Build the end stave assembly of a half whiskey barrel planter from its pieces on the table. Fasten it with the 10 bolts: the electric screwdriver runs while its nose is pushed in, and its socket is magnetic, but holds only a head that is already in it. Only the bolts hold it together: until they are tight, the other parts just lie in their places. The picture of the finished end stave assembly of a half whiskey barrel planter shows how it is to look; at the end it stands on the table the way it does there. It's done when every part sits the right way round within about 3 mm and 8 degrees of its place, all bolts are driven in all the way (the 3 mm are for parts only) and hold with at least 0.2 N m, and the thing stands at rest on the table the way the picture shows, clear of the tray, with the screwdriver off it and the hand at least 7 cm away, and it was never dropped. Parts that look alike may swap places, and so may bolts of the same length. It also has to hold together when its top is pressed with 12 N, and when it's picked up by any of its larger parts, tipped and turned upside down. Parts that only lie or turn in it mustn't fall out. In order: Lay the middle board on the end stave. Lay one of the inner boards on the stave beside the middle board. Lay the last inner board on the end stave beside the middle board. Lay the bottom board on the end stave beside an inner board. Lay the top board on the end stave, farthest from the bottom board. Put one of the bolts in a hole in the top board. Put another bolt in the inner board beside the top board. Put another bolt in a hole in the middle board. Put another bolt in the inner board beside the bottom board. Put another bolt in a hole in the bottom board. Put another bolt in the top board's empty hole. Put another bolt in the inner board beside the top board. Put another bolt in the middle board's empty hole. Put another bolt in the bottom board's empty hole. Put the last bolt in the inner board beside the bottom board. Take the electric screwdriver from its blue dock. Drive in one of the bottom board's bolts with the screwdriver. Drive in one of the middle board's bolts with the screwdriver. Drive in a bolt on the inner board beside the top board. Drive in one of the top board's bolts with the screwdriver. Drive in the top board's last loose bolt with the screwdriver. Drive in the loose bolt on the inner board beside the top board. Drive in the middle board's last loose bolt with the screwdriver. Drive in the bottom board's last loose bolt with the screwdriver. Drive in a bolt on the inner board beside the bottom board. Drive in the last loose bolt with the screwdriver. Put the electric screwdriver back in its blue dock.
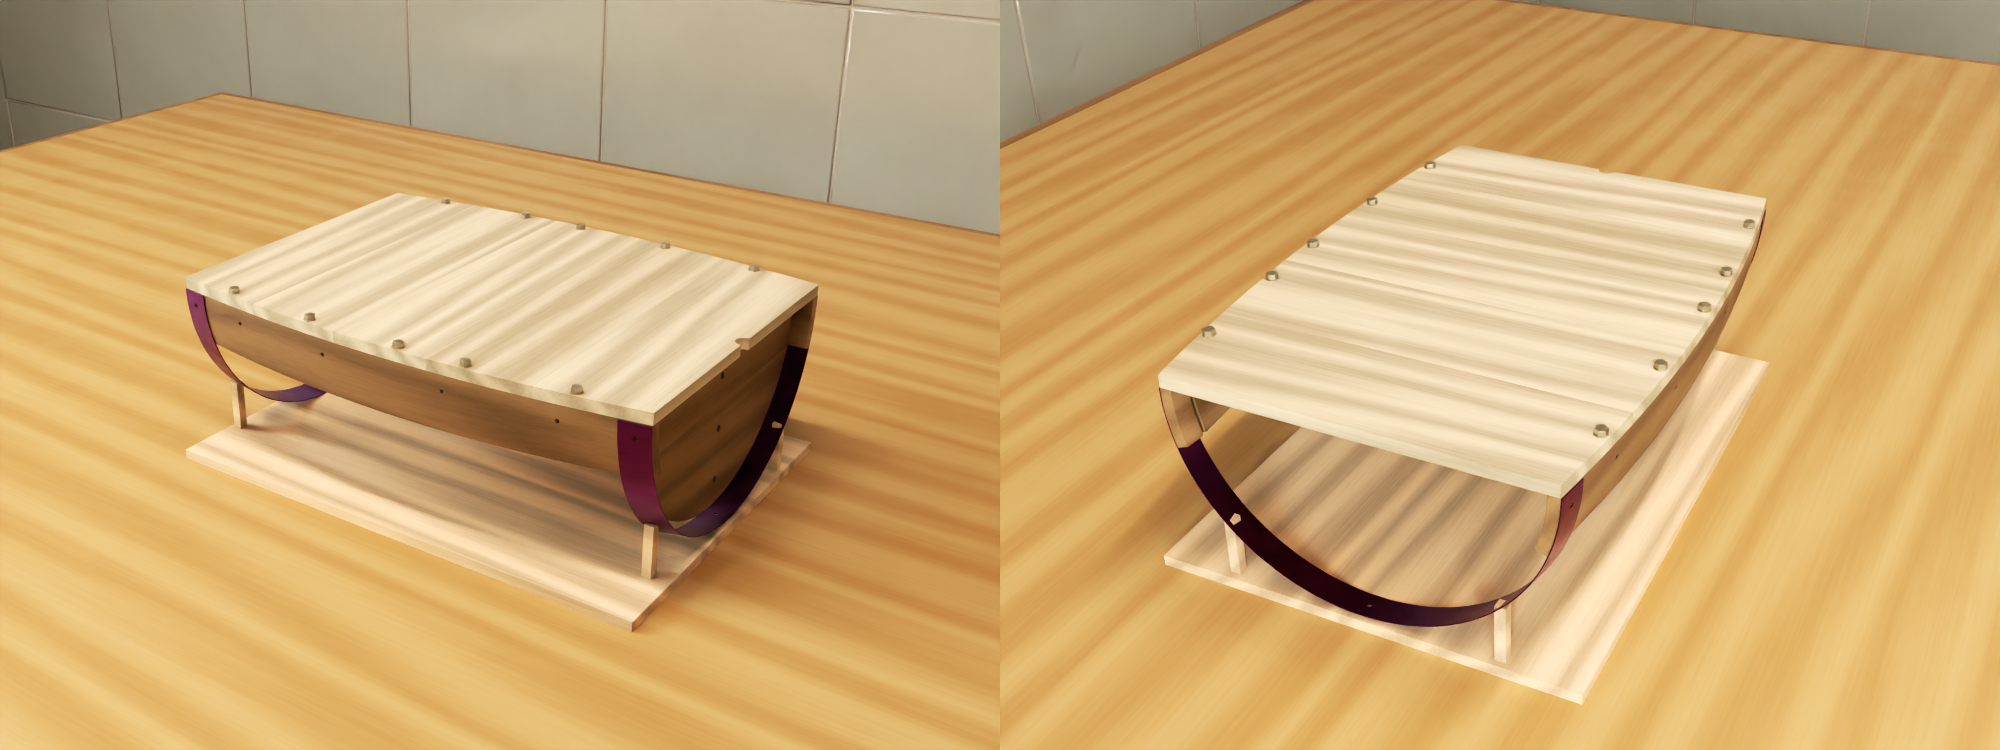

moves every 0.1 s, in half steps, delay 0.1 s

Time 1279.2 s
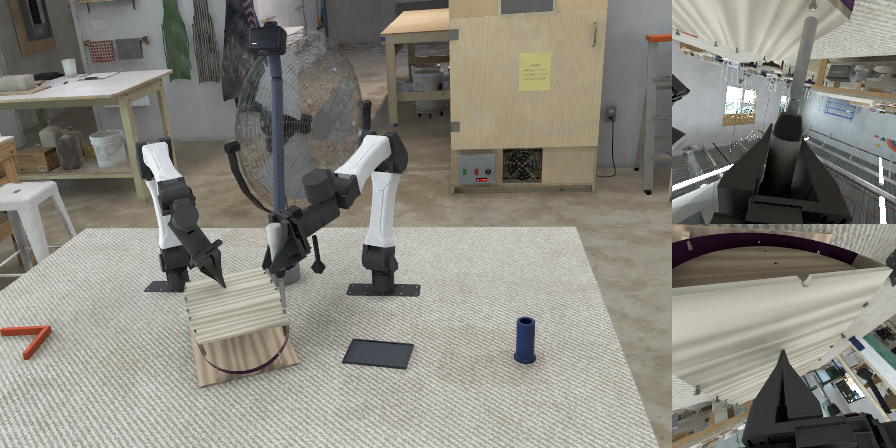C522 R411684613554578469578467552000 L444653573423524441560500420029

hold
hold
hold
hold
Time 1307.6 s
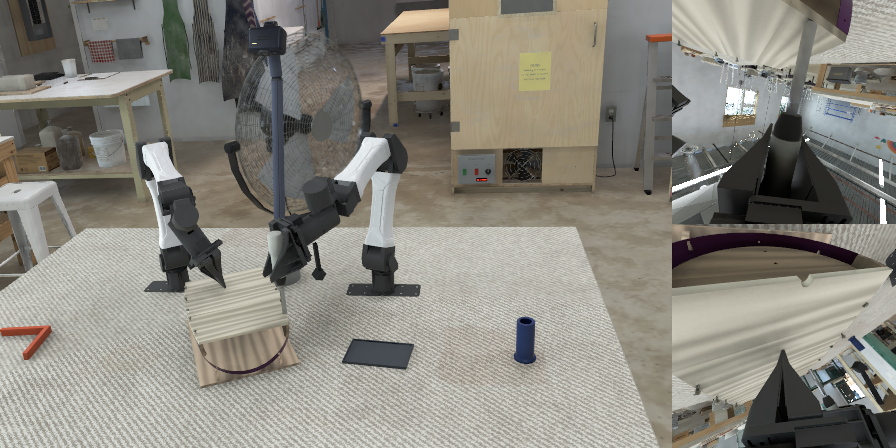C522 R411684613554578469578467552000 L443658573423526442560501420029

L518576516523496483500
L507518496503498496500
L497454486484498509500
L490404481470500516500
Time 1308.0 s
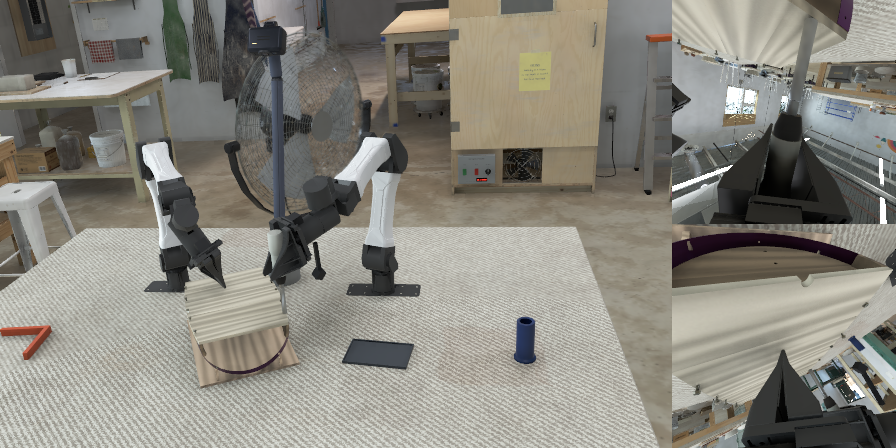C522 R411684613554578469578467552000 L443657573422524442560500420029

L490372481460500524500
L488350482455500527500
L490340482453500527500
L493340483455500527500
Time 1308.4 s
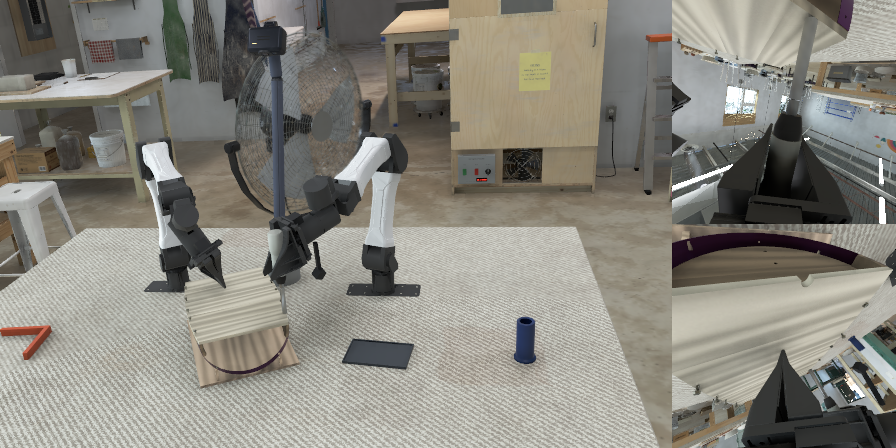C522 R411684613554578469578467552000 L443656573422523442560500420029

L493356488460500524500
L496400493474500514500
L500446496488500507500
L497470495496500502500
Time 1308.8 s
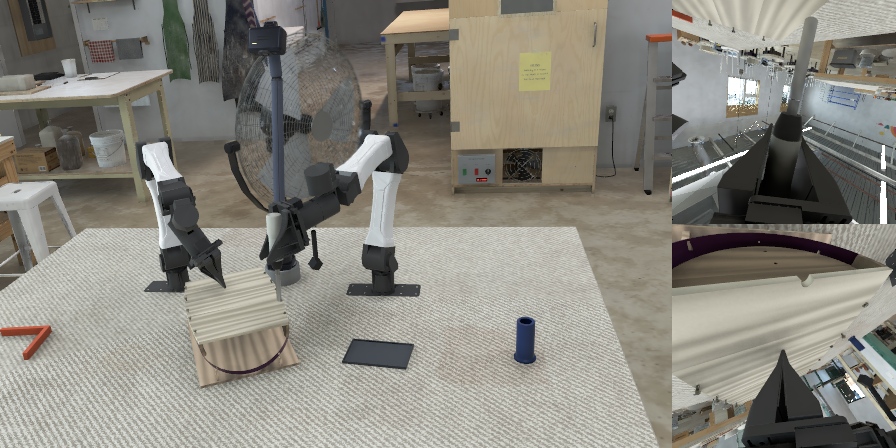C522 R411684613554578469578467552000 L443645572422515440560497420029

L482480492498502501500
L463474482496504502500
L440454473492508507500
L417436465489510508500
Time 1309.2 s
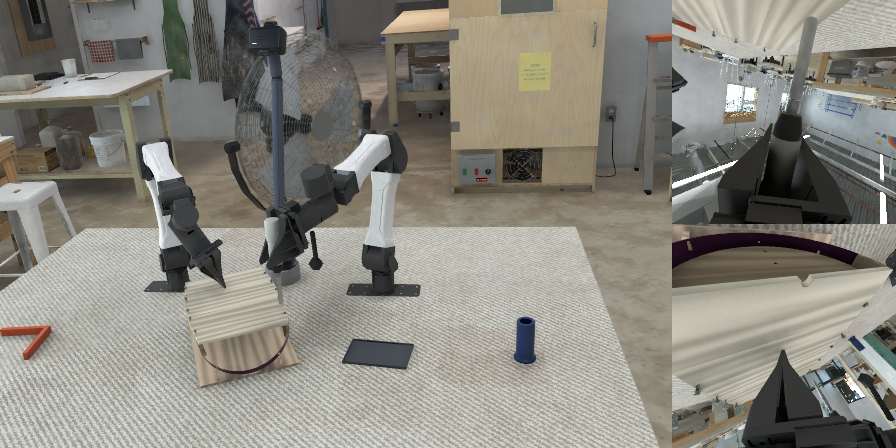C522 R411684613554578469578467552000 L440650571422524442559500420029

L398426459485512510500
L384430458484514513500
L376436460486516512500
L371444463486516512500
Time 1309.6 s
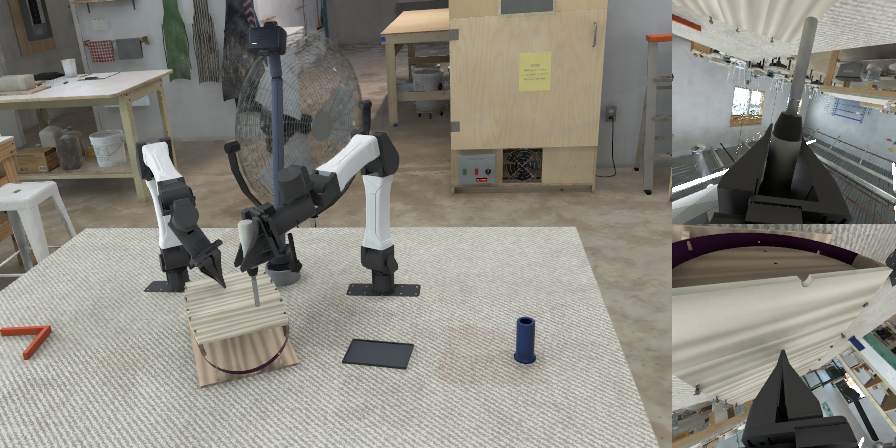C522 R411684613554578469578467552000 L424646566418524448554500416029

L371448468487514514500
L380454476489512513500
L395458482489512513500
L414456488487510514500
